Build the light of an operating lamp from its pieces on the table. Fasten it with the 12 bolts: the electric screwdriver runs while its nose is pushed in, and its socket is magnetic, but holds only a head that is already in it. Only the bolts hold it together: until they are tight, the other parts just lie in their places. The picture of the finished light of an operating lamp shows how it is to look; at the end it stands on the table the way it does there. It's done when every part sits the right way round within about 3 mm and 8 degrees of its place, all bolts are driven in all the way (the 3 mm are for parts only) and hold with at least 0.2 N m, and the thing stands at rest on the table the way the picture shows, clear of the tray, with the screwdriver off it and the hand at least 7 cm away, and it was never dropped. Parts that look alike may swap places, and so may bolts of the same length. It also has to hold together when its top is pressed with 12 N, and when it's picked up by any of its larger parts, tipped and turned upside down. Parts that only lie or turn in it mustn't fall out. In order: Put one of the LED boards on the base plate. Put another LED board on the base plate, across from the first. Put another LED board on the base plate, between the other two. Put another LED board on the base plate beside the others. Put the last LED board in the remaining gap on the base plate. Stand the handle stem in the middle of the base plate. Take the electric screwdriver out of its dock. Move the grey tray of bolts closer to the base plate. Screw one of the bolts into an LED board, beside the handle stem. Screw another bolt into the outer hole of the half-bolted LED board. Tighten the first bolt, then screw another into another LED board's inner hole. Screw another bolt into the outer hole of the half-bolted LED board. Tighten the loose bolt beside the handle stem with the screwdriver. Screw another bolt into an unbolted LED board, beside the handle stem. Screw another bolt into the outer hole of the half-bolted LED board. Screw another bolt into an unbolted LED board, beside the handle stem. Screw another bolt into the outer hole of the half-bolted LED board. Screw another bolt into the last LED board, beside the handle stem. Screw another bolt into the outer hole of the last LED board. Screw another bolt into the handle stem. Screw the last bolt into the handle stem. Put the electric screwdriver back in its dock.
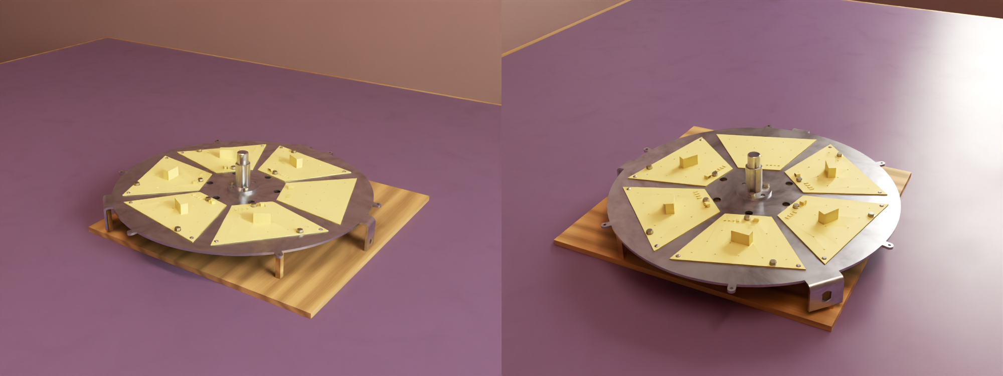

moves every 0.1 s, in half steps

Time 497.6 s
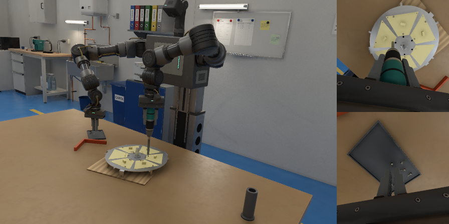C515 R404642638500600501401500512007e372534675 L490597551500600499401500488036e538499527

hold
hold
hold
hold
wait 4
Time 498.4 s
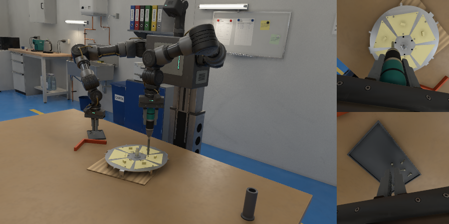C515 R404642638500600501401500512007e372534675 L490597551500600499401500488036e538499527

hold
hold
hold
hold
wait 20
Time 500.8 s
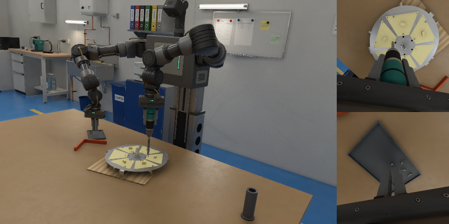C515 R404642638500600501401500512007e372534675 L490597551500600499401500488036e538499527

hold
hold
R500504500 L500498500
R500516500 L500502500
R500526500 L499506501
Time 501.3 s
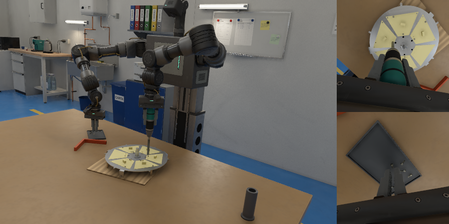C515 R404643638500600501401500512007e373535674 L490597551500600499401500488036e538499527

R501526501 L499506501
R500518500
L501500501
R500502500
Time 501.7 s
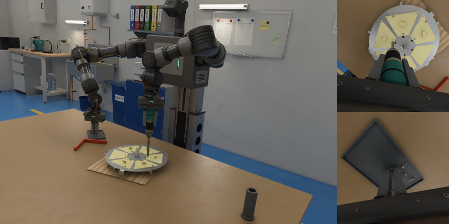C515 R404647638500600501401500512007e373538674 L489598551500600499401500488036e537500527

L501500501
hold
L499498499
L499498499
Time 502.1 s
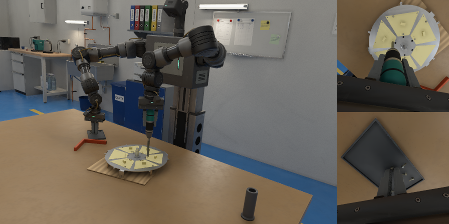C515 R404647638500600501401500512007e373538674 L489599551500600499401500488036e537500527

L500498500
L503498503
L501498504
hold
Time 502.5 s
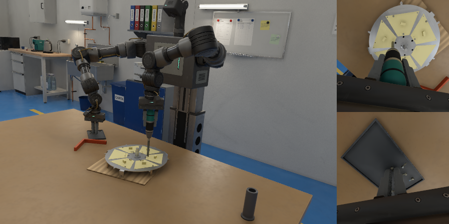C515 R404647638500600501401500512007e373538674 L489599551500600499401500488036e538500527

L496498501
L497498500
L500498497
L503500497501500501500
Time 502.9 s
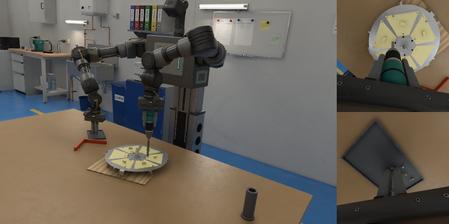C515 R404647638500600501401500512007e373538674 L489599551500600499401500488036e537500527

L503500500
hold
L500498503
hold
